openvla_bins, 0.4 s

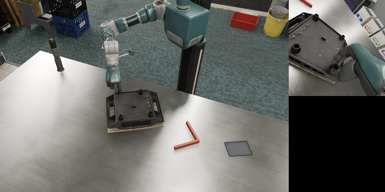R -140 -35 1288, 0 71 71, 12 70 -70, 13, tips 16 32 124, 24 59 125, 6 61 125, -10 42 57, -22 41 52. Base. Camera 1010, 1 -70 -71

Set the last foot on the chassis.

129 131 130 128 128 128 0 128 128 128 128 128 128 128 128 128 128 128 128 128 128 128 128 128 128
